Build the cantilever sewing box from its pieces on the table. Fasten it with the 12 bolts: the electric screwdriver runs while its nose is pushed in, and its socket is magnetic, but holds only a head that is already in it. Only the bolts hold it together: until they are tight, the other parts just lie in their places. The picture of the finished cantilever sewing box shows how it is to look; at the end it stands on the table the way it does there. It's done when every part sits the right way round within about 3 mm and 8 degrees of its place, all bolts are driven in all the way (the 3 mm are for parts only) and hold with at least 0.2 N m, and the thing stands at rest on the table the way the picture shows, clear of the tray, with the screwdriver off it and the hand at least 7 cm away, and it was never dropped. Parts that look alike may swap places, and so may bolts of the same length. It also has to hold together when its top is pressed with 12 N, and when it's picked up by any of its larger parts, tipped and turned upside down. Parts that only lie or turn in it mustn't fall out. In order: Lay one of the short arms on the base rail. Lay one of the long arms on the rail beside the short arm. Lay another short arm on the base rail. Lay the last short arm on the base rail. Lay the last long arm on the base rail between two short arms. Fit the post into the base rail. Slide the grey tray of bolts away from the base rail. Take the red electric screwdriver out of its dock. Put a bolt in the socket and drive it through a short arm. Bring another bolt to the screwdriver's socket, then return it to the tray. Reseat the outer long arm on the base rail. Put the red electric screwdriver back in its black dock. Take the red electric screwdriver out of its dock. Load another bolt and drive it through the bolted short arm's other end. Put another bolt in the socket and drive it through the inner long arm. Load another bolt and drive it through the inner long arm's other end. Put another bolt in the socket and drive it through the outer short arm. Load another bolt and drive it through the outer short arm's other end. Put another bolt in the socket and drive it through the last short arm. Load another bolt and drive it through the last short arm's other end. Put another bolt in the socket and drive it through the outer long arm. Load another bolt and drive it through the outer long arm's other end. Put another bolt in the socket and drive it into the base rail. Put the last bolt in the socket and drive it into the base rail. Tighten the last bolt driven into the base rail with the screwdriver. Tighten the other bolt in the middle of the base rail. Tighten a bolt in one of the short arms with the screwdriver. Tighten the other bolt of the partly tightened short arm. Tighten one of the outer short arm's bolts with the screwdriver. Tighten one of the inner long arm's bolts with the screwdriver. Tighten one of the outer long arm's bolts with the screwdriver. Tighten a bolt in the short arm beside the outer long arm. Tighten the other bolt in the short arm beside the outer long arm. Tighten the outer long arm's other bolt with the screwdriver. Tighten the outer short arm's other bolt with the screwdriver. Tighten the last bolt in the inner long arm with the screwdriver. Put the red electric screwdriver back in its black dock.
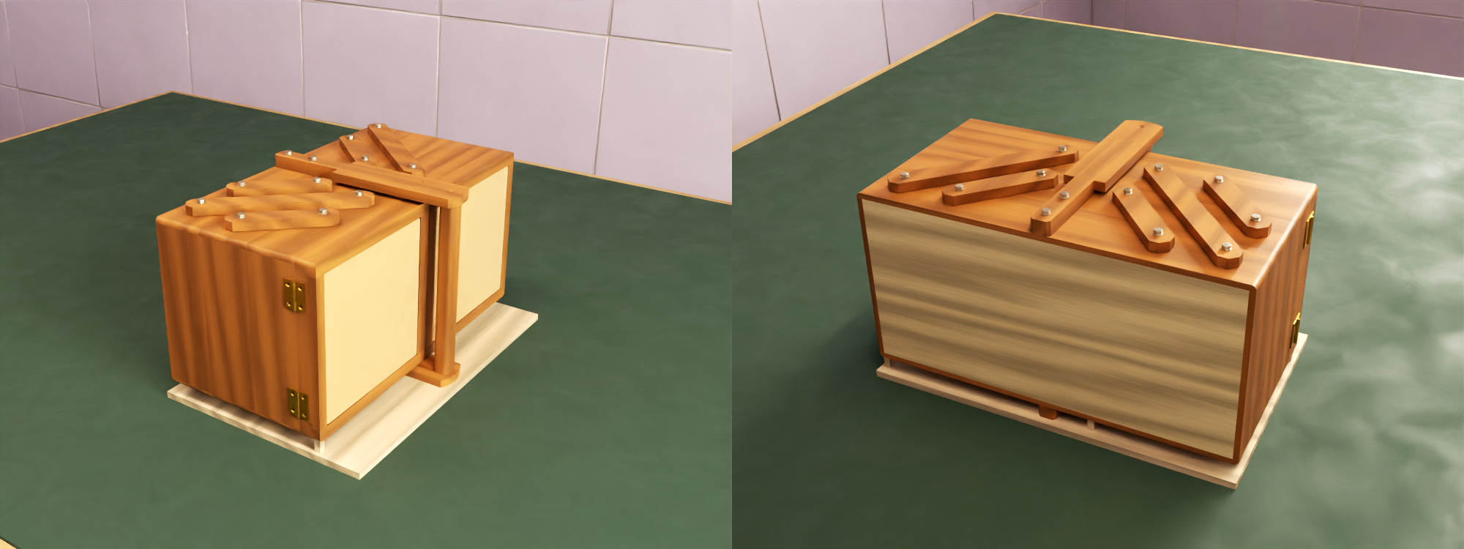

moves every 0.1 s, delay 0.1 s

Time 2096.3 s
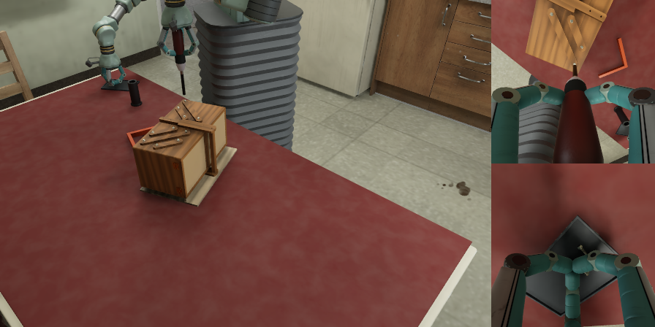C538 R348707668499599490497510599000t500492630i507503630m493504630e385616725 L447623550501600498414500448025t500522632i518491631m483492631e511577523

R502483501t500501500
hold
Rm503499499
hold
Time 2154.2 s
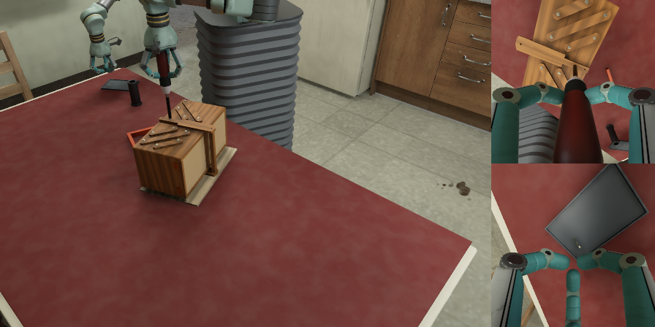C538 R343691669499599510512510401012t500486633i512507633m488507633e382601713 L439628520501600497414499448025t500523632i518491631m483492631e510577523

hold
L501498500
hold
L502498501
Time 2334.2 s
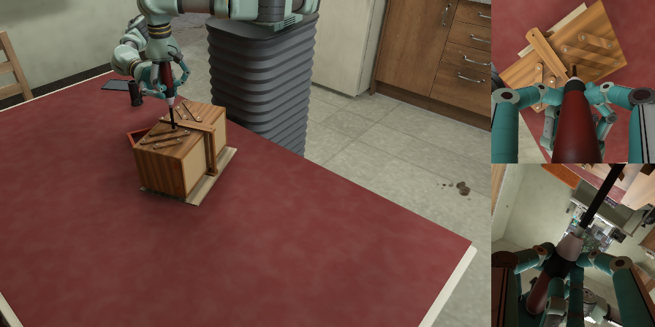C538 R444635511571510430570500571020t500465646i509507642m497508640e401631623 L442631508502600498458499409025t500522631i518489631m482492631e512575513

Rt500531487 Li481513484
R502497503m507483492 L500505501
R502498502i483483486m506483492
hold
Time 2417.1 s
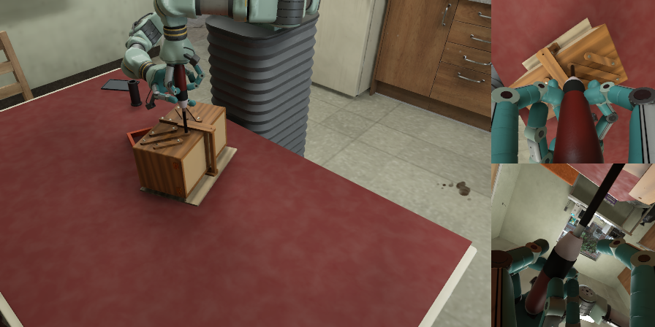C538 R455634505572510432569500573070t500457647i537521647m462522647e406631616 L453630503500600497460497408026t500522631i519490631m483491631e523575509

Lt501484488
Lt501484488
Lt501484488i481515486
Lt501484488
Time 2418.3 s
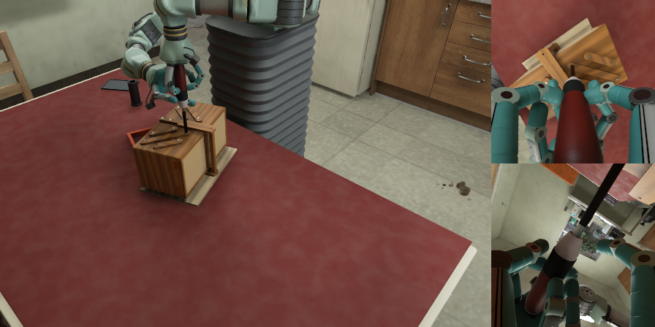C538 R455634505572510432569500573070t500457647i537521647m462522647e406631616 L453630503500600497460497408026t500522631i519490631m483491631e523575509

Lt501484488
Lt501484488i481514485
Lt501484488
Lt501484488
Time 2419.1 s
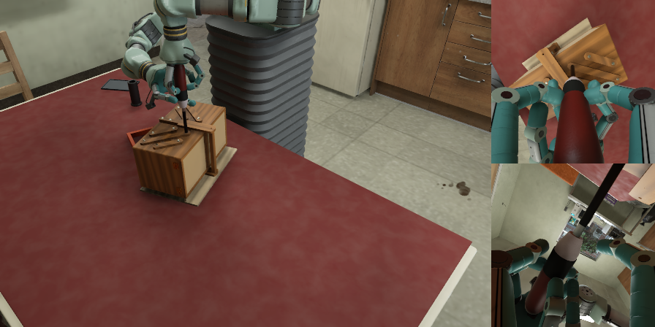C538 R455634505572510432569500573070t500457647i537521647m462522647e406631616 L453630503500600497460497408026t500522631i518490631m483491631e523575509

Lt501484488
Lt501484488
Lt501484488
Lt501484488
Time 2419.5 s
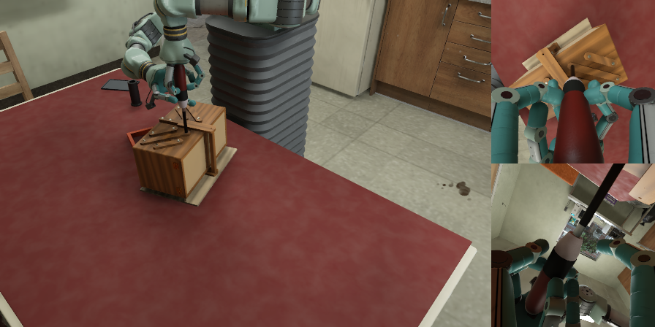C538 R455634505572510432569500573070t500457647i537521647m462522647e406631616 L453630503500600497460497408026t500522631i518490631m483491631e523575509

Lt501484488
Lt501484488
Lt501484488
Lt501484488
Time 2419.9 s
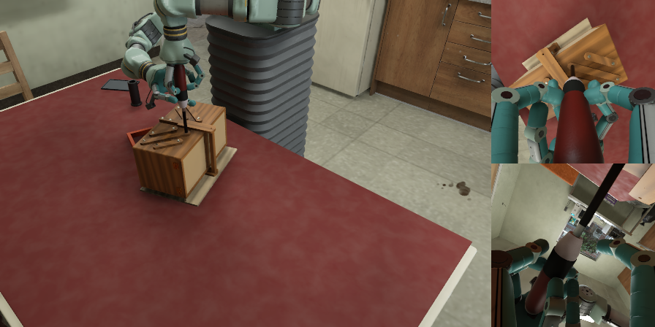C538 R455634505572510432569500573070t500457647i537521647m462522647e406631616 L453630503500600497460497408026t500522631i518490631m483491631e523575509

Lt501484488
Lt501484488
Lt501484488
Lt501484488
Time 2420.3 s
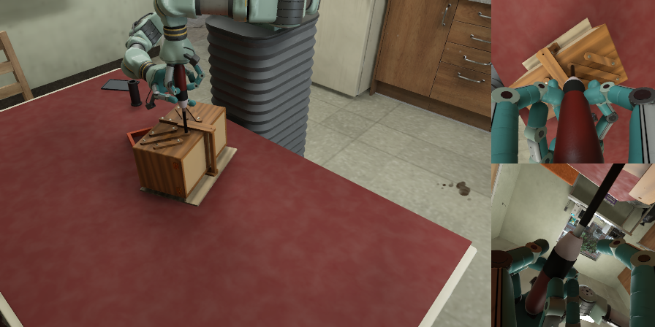C538 R455634505572510432569500573070t500457647i537521647m462522647e406631616 L453630503500600497460497408026t500522631i518490631m483491631e523575509

Lt501484488
Lt501484488
Lt501484488
Lt501484488
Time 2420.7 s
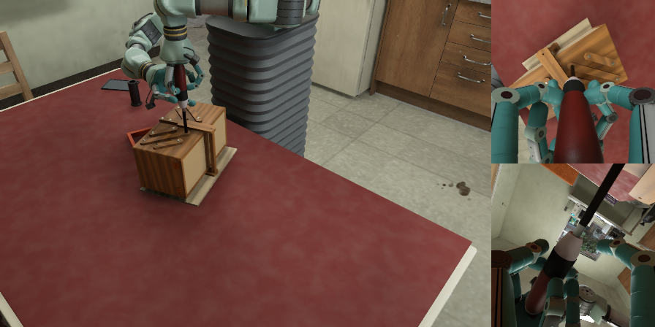C538 R455634505572510432569500573070t500457647i537521647m462522647e406631616 L453630503500600497460497408026t500522631i518490631m483491631e523575509

Lt501484488
Lt501484488
Lt501484488
Lt501484488
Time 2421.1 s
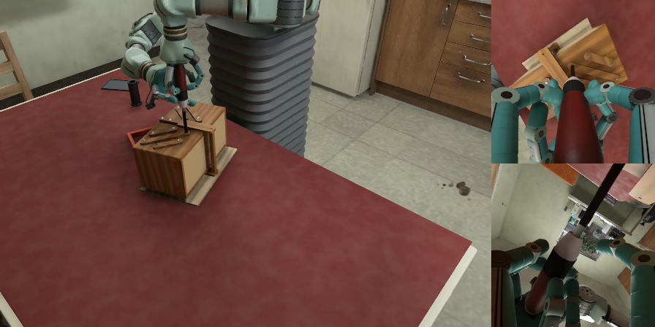C538 R455634505572510432569500573070t500457647i537521647m462522647e406631616 L453630503500600497460497408026t500522631i518490631m483491631e523575509

Lt501484488
Lt501484488
Lt501484488
Lt501484488
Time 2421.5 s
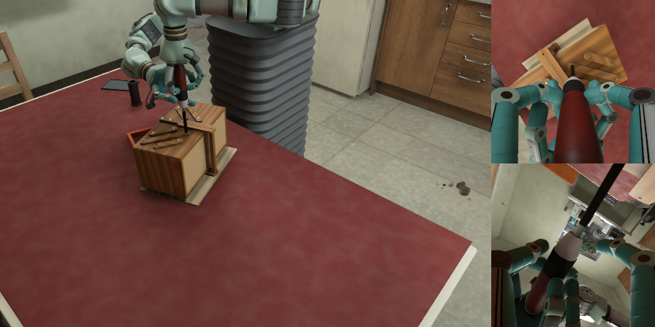C538 R455634505572510432569500573070t500457647i537521647m462522647e406631616 L453630503500600497460497408026t500522631i518490631m483491631e523575509

Lt501484488
Lt501484488
R498497505 L501498502t501484488
R493494509 L501495502t501484488
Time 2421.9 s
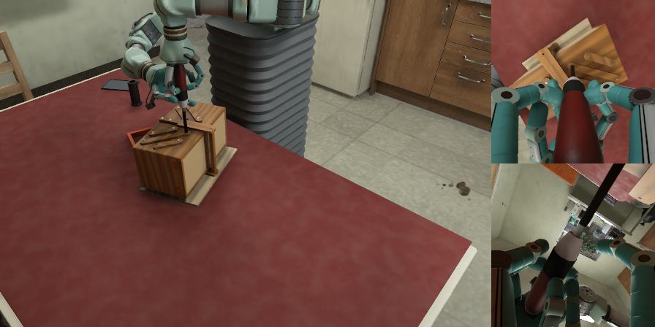C538 R455634505572510432569500573070t500457647i537521647m462522647e406631616 L453630503500600497460497408026t500522631i518490631m483491631e523575509

R485489516 L500492502t501484488
R476484524 L500489501t501484488i480515484
R471480531500499500500 L501484504t501484488
R471480536 L502480508500499500500t501484488
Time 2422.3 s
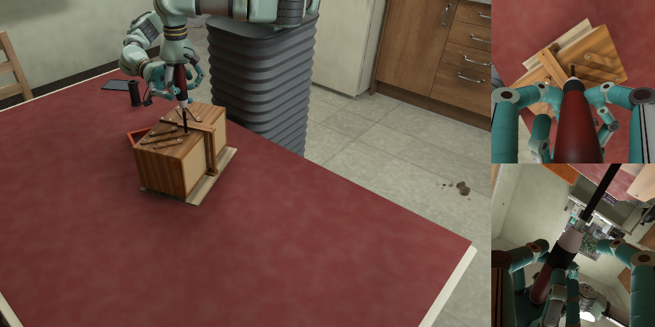C538 R450632509572510431569500572070t500457647i537521647m462522647e401629622 L453629502500600497460497408026t500522632i518490631m482491631e524574509

R478483540500496500500 L506482518500496500500t501484488
R489488543500494500500 L510487530500494500500t501484488
R498493544500491501500 L514492541500491500500t501484488
R505497546500490501500 L516496547500490500500t501484488
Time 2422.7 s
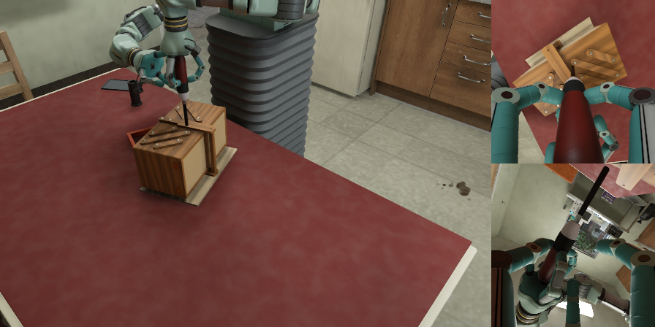C538 R444627521574510434566500575070t500457647i537521647m462521647e395627631 L454625507500600497463497407026t500522632i518490631m482491631e526572509

R508498542500491501500 L516498545500490500500t501484488
R508499536500492500500 L513498538501492500500t501484488
R507499525500494500500 L509498527501494500500t501484488
Lt501484488
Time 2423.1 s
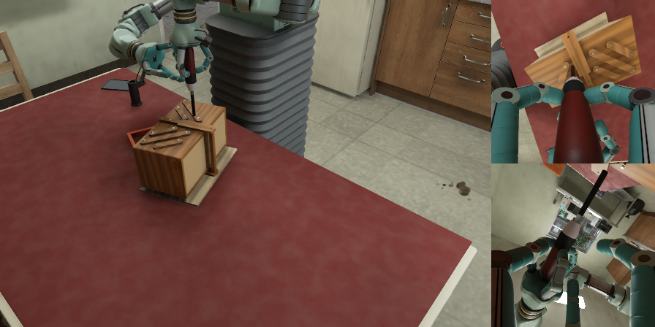C538 R446627532579511440560501580070t500457647i537521647m462521647e392627637 L458625519500600497472497404026t500522632i518490632m482491632e528573508

Lt501484488
R502499503 Lt501484488
Lt501484488
Lt501484488
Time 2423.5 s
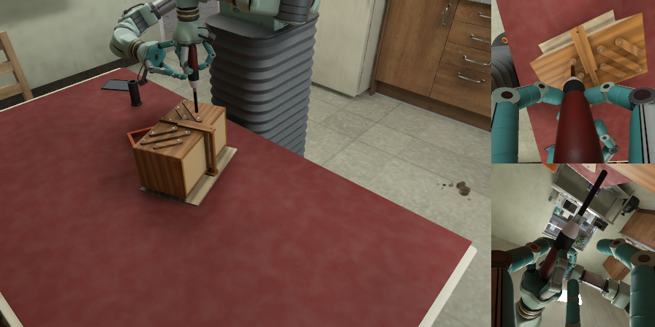C538 R447627535581511443558500582070t500457647i537521647m462521647e392628639 L459625522500600497475498403026t500522632i518490632m482491632e528573508

Lt501484488
Lt501484488
Lt501484488
Lt501484488
Lt501484488i480514484
Lt501484488
Lt501484488
Lt501484488
Lt501484488
Lt501484488
Lt501484488
Lt501484488
Lt501484488
Lt501484488
Lt501484488
Lt501484488
Lt501484488
Lt501484488
Lt501484488
Lt501484488
Lt501484488m515508489
Lt501484488
Lt501484488
Lt501484488
L501498502499499500500t501484488
L501500501499489500500t501484488
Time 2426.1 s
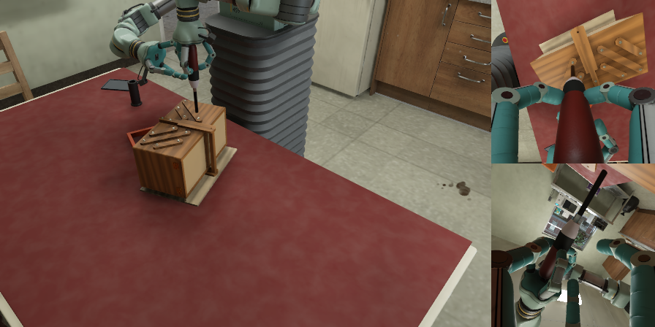C538 R447627535581511443558500582070t500457647i537521647m462521647e392628639 L459625522500600498475498403026t500522632i518490632m482491632e528573508

L501502501499476500500t501484488
L501504500499462500500t501484488
L502506500499453500500t501484488
L502505499499453500500t501484488
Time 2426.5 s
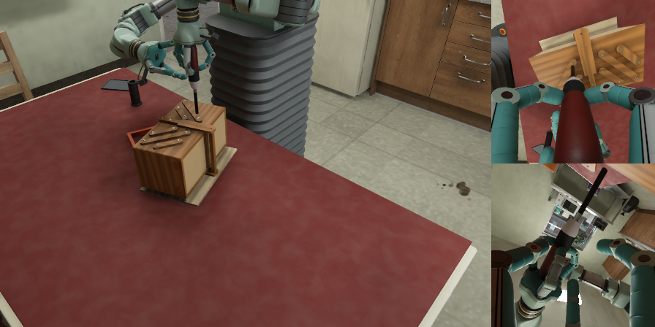C538 R447627535581511443558500582070t500457647i537521647m462521647e392628639 L460626522501600497492497400026t500522632i518490632m482491632e527574508

L502505499500458500500t501484488
L501504500500474500500t501484488
L501503501500492500500t501484488
L502502501500518499500t501484488
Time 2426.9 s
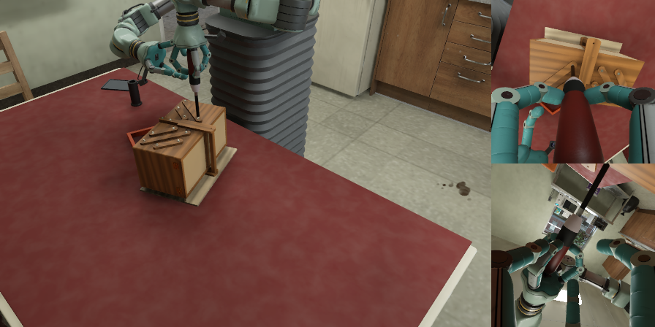C538 R447627535581511443558500582070t500457647i537521647m462521647e392628639 L460628521502600497537496407026t500522632i518490632m482491632e527578508

L502501501500541500500t501484488
L502500501500558500500t501484488
L502499502500566500500
L502499501499570500500
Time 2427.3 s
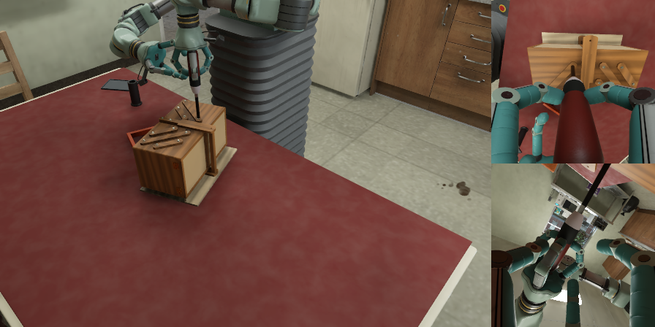C538 R447627535581511443557500582070t500457647i537521647m462521647e392628639 L460629521502600497509497400026t500522632i518490631m482491631e528577507

L502499501500570500500
L502498500500564500500
L501497500500552500500
L501498502500520501500
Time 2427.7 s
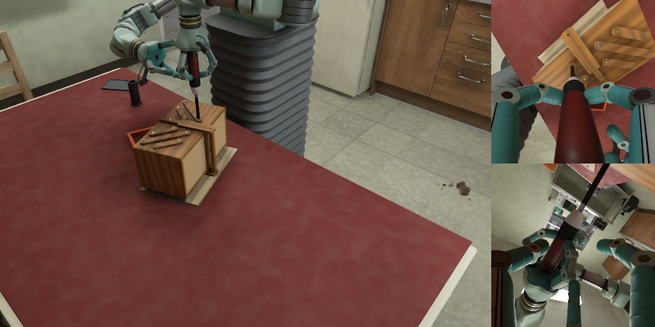C538 R447627535582511443557500582072t500457647i537521647m461526647e392628639 L460629521499600497442497418026t500522632i518490631m482491632e530574508

L501498502499484501500
L500498502499457501500
L500498502499445500500i481514485e491513499
L499498502500454500500
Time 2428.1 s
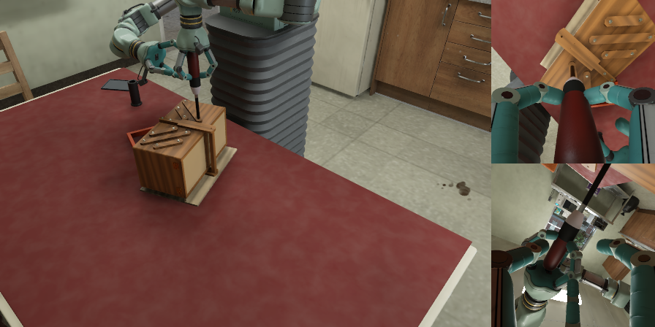C538 R447627535581511443558500582069t500457647i537521647m463520646e392628639 L461629521499600497438496422026t500522632i518490632m482491631e530573508

Rm500504501 L498498502500469500500
R502499500 Li480514484
Rm501500500
Lt501484488i481514485
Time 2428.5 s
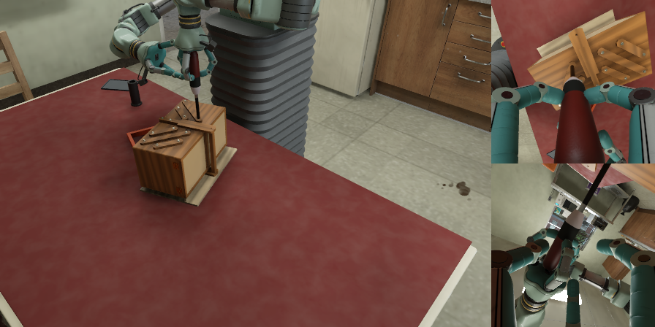C538 R447627535581510443557500582070t500457647i537521647m463522647e392628639 L460629521500600496472496404026t500522632i518490632m482491632e529576507

Rm500499500
Li480514484
Lt501484488
Lt501484488
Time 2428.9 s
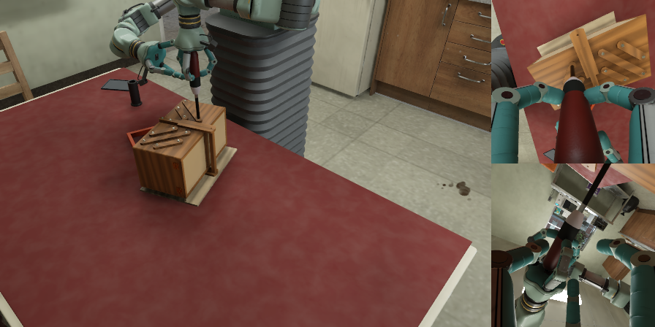C538 R447627535581511443557500582070t500457647i537521647m463521647e392627639 L460629521500600496474496403026t500522632i518490632m482491632e528576507

Li480514485
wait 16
R502499500
R507501497 L501499501
R513504493 L501500501
R521508488 L501502502
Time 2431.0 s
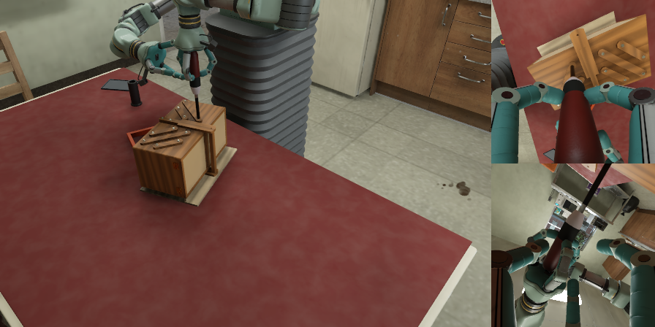C538 R447628534581511443558500582070t500457647i537521647m463521647e392628638 L460629521500600496474496403026t500522632i518490632m482491632e528576507

R527511483 L501503502i480513485
R531514480 L501505502
R531514479t500501500i499499500m501499500
R528513482t500508499i489494498m511494498 L500505501
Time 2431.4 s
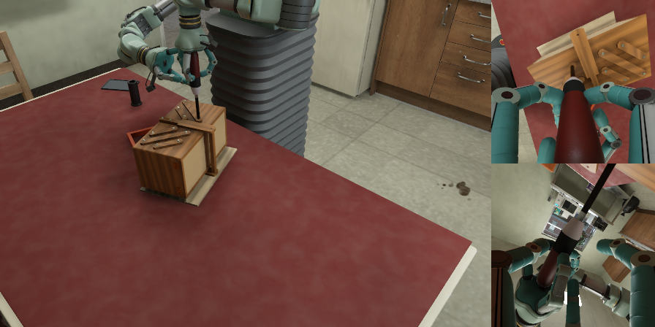C538 R455631529581511443557500582070t500457647i537521647m463521647e395630633 L460630522500600496474496403026t500522632i518490631m482491631e528577507

R523510485t500518496i478487493m522487493
Rt500501500i500500501m501500500
R508502496i507504502m493504502 Li481513485
Rt500492502 Lm516508489
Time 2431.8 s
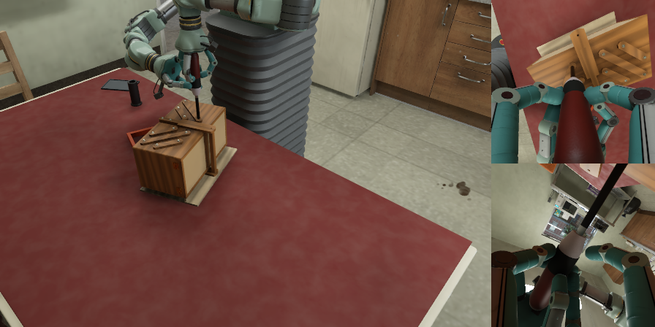C538 R461635524581511443558500582052t500462646i529517646m474516645e400632627 L460630521500600496474496403026t500522631i518490631m482491631e529577507

Rt500500501i498499500m498500502 Li483512488
Rt500511498i485491496m512492497
Rt500522494i473484489m525484490 Li482512487
Rt500529488i467481481m533479481
